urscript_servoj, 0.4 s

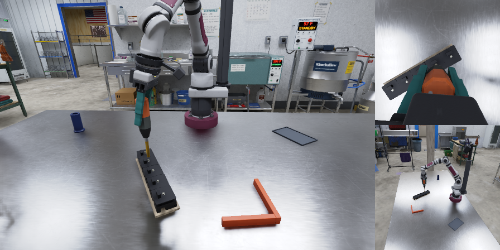R joints 15 29 92 -35 68 72, 405 -173 941, -4 -24 -97, -99 13 1, 33. Camera 896 -5 1137, -91 -7 -40, -7 100 -1
servoj([0.2703, 0.5140, 1.6039, -0.6108, 1.1821, 1.2557])
rq_move(149)

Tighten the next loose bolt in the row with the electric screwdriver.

servoj([0.2711, 0.5143, 1.6117, -0.6079, 1.1713, 1.2600])
rq_move(255)
